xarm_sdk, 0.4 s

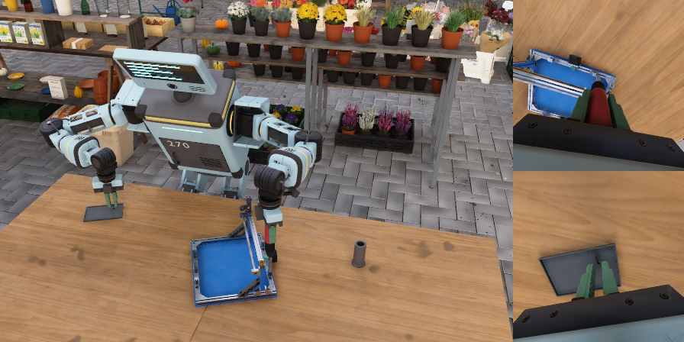R 348 -252 33, -2 -1 -100, -45 90 0, 14. L 573 461 200, -2 1 -100, 86 50 -2, 31. Base. Camera 1747 778 1190, -81 -25 -53, -28 96 -2
right.set_servo_cartesian([347.8, -252.1, 33.0, -179.9, -1.2, -153.5])
right.set_gripper_position(105)
left.set_servo_cartesian([572.7, 461.2, 200.2, -179.0, -1.0, 120.3])
left.set_gripper_position(241)
base.move(0.0, 0.0, 0.0)

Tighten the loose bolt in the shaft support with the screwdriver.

right.set_servo_cartesian([347.6, -251.8, 33.1, -179.8, -1.2, -153.5])
left.set_servo_cartesian([538.9, 444.7, 201.9, -183.4, -0.9, 120.3])
left.set_gripper_position(0)
